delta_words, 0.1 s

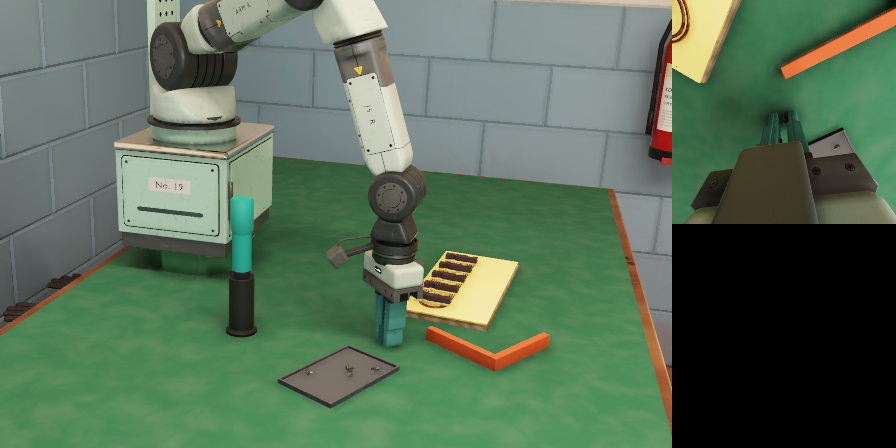R 101 538 1142, 0 100 0, 45 0 -89, 14. Camera 552, 1 31 95, 100 -4 0

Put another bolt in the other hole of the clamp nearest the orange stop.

R close 1
